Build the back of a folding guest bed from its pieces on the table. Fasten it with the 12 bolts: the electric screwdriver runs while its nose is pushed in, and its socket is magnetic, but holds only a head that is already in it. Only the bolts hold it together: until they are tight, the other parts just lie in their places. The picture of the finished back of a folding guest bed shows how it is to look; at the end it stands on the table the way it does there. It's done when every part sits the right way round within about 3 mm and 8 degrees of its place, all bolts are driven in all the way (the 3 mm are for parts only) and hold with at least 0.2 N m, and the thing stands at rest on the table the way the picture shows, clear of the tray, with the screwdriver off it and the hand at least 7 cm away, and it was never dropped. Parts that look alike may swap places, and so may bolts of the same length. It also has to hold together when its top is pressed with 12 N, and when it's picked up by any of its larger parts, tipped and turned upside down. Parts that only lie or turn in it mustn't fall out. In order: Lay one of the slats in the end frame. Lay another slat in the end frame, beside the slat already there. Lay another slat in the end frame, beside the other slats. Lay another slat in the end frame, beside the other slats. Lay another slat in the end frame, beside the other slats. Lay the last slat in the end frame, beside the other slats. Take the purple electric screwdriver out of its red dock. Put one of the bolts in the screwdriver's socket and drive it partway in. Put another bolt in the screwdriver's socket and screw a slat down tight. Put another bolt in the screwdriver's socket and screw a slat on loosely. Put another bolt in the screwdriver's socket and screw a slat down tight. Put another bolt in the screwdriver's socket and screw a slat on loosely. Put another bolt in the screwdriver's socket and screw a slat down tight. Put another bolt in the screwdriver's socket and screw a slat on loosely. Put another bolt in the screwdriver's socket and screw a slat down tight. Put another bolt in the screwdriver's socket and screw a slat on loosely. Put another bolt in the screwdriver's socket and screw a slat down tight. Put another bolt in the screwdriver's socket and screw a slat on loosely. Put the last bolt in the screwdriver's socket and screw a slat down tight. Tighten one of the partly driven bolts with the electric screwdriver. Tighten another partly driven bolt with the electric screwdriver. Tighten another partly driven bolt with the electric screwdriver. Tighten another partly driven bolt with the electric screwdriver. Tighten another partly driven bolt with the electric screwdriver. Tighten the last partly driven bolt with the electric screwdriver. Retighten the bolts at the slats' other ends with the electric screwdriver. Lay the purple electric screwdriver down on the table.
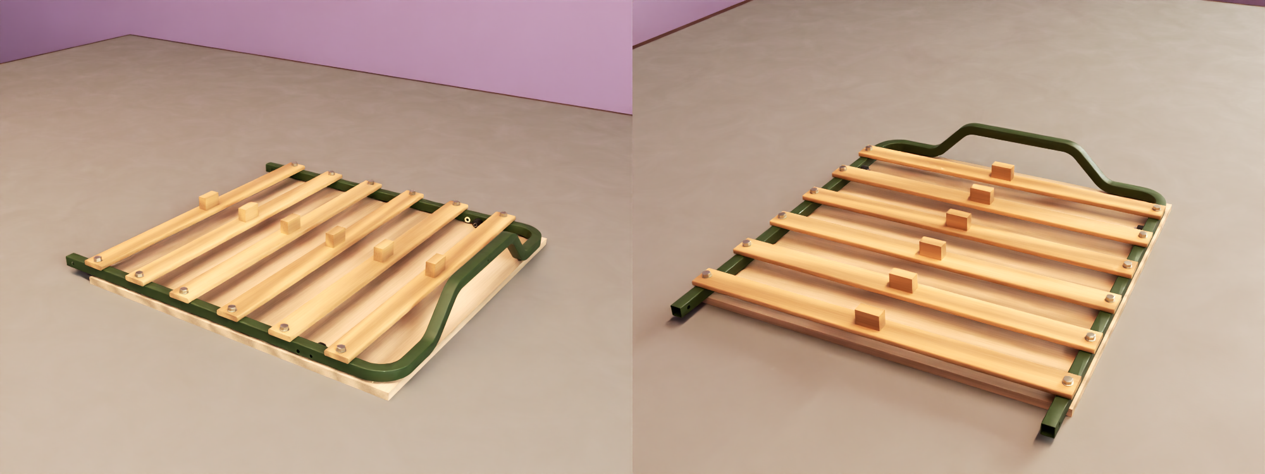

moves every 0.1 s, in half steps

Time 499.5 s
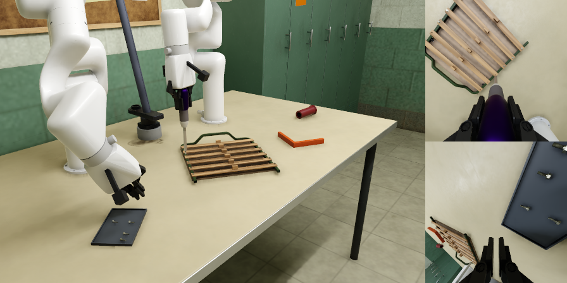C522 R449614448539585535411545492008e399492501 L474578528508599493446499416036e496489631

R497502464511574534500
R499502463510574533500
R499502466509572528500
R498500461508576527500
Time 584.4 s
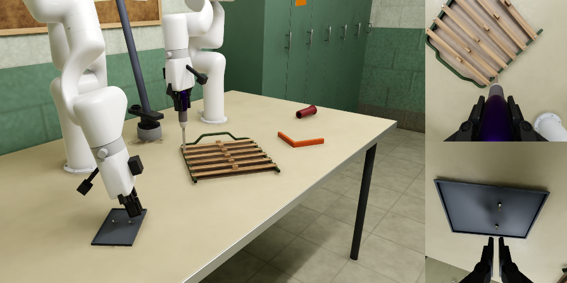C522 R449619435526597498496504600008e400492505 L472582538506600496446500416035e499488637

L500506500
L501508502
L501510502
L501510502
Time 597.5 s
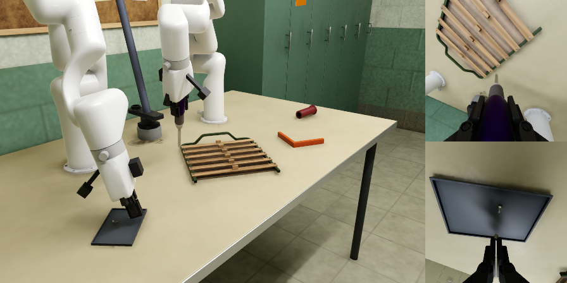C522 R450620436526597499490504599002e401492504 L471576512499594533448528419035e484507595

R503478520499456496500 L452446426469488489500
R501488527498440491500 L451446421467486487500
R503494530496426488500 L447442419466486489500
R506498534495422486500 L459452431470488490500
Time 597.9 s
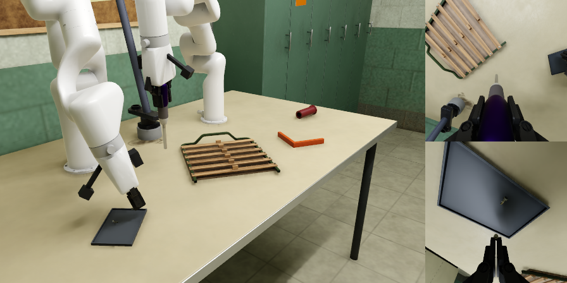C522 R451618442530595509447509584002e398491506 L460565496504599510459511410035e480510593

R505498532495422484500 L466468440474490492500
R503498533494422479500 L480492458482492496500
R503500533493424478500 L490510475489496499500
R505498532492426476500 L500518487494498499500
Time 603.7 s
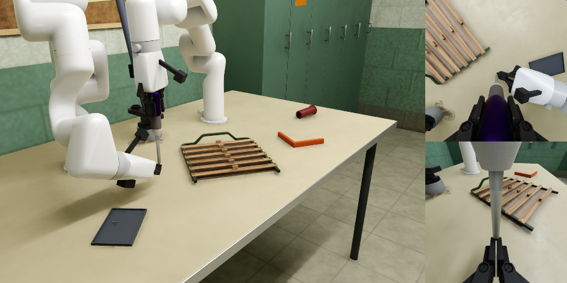C522 R454616485549544576584500446002e403497490 L457571488507600498463500407035e477512592

L500498503
hold
L500498500
hold
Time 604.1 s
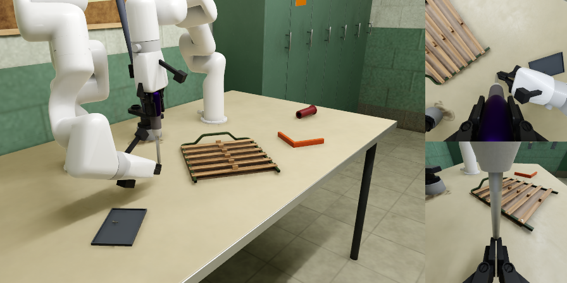C522 R454616485549543576584500446002e403497490 L457571488507600497463500407035e477511593

L500500500
hold
hold
hold
hold
L500498500
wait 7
R500500500500500500514
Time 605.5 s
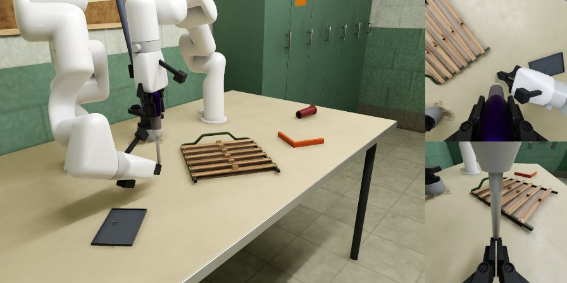C522 R454616485549543576584500446002e403497490 L457571488507600498463500407035e477512593

R500500500500500500509
hold
hold
hold
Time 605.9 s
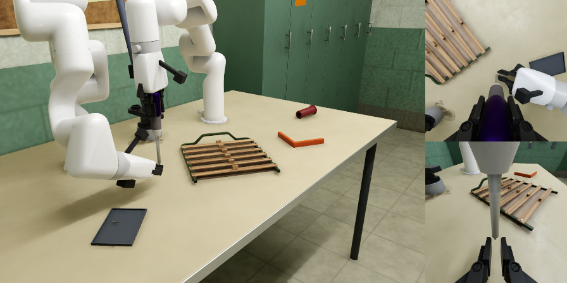C522 R454616484549543575584500446015e403497490 L457571488507600498463501407035e477512592

hold
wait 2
R499500498
R498500497
R495498491 L500496500
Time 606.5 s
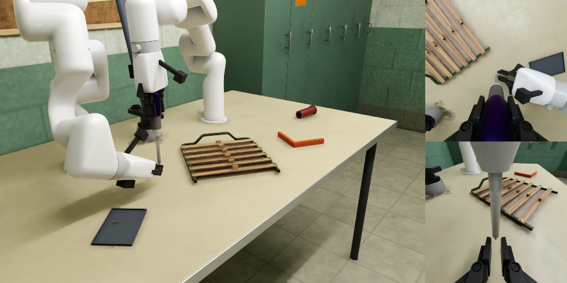C522 R454616484549543576584500446015e403498490 L457571488507600498463501407035e477512592

R491492485501502502500 L501488502
R486488475503504508500 L505480506
R485488468505512519500 L516476518e502480522
R487490467509520534494 L530478532500502500500
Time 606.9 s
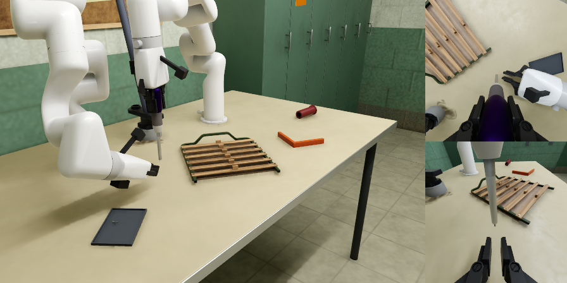C522 R451614480549545574581506442015e401497490 L459568489507600498463501407035e477510594

R488496471514530547500 L545486548500504500500
R490500470517536558500 L561492562500504500500
R488502471519544561500 L573502575500506500500
R490502470518546559500 L577504577500506500500
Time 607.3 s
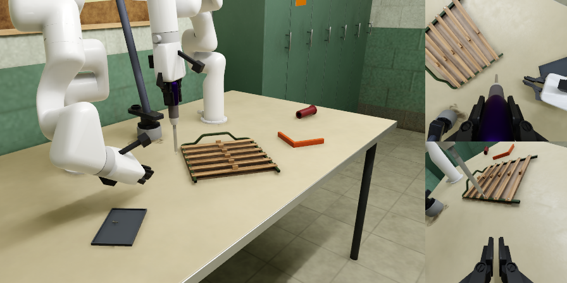C522 R449613474548554569560537429008e400495494 L469566499507600497461500408035e483498608

R489502473519550561500 L578502584500506500500
R492500471518552559500 L577500582501504502500
R491502472517556558500 L577504582503506500500
R494502472517556555500 L576510578502506499500
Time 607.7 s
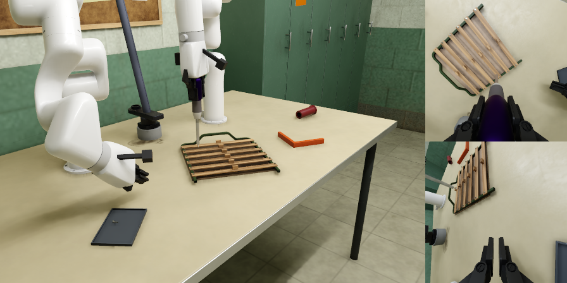C522 R447613468547565560509564424008e398493499 L486567516506600497457500410035e495490625

R491502472516560553500 L571510579500506500500
R492502471515562552500 L571508579500504500500
R491502472515562549500 L571506579501504502500
R492502471516564546500 L574506579503506500500e548504574
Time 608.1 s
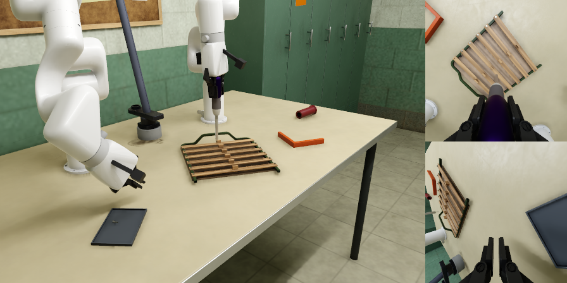C522 R446613462543576548447565445008e396491503 L503570535506600497453500412035e504489641

R492502471514568545500 L577506577502506499500
R491502472513570543500 L576504575500506500500
R488502471512570539500 L576504578500504500500
R489502473513572536500 L576504578500504500500
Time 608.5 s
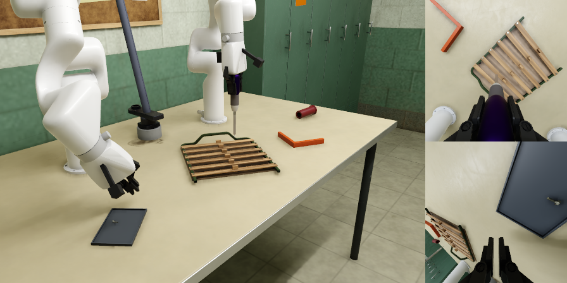C522 R444614456540584537415549481008e394490506 L517571549506600496449500414035e513491658

R489502473511572534500 L568510571503506500500e522524567
R491500472510574533500 L562514563
R489504473509574528500 L546518546500502500500
R492502471507574525500 L528522529500502500500
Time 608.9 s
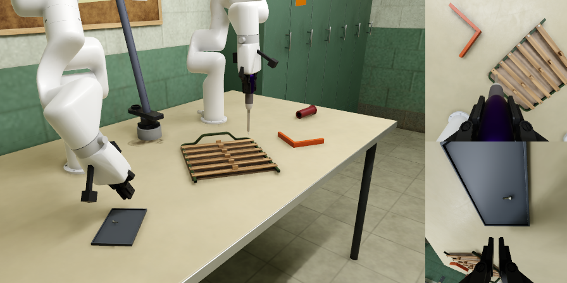C522 R442614450536590525410526534008e392490508 L532574563506600497447500415035e516496670

R491502472507576522500 L514518512
R492502471509578521500 L508514504
R492500471506578518500 L502506499
R494500472504578515500
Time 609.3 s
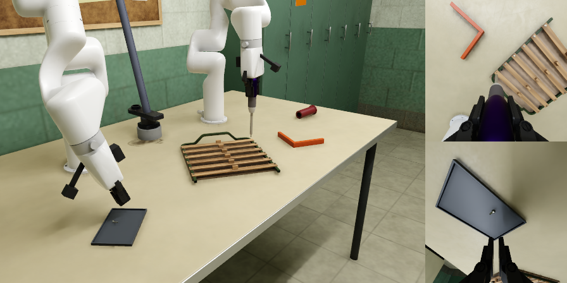C522 R440615442531595510445509583008e392489510 L535578566506600497446500416035e516496671

R492502473504576512500
R493506475505570509500
R498512478502556506500
R502518486500542503500
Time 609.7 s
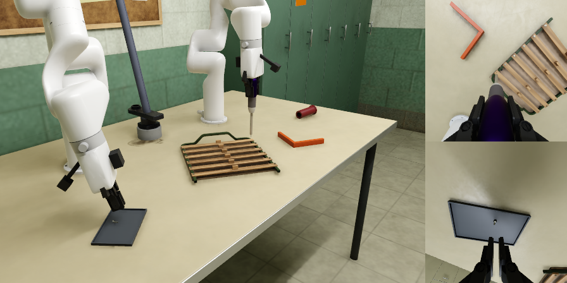C522 R438616436526597499491504600008e393490509 L534578565506600497446500416035e516496670

R502518493500522500500
R500516497500508500500
hold
hold
